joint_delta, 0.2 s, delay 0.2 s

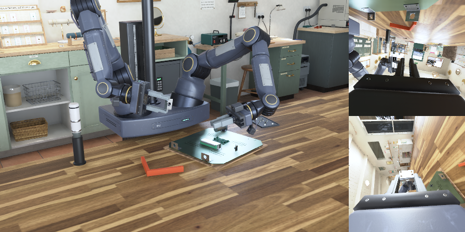R joints 23 15 -8 135 103 59 -75, 448 -201 247, 78 60 -18, -13 -13 -98, 38. L joints 8 60 11 81 50 70 -127, 504 -27 156, -22 -95 -21, 98 -20 -8, 12. Torso joints 482. Base. Camera 1546 -836 614, -81 50 -31, 53 85 -2

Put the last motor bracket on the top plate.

R448760552511772673248462 L510563540462527529466500 B500500500
